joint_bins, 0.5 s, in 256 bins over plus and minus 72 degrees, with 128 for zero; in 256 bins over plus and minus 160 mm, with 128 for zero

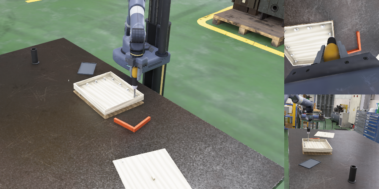R joints -49 47 53 0 79 -138, 438 432 182, 1 0 -100, -11 99 0, 36. Torso joints 430. Base. Camera 1514 1558 1062, -60 -59 -54, -73 68 5

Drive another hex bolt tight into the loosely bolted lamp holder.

128 128 128 128 128 128 0 128 128 128 128
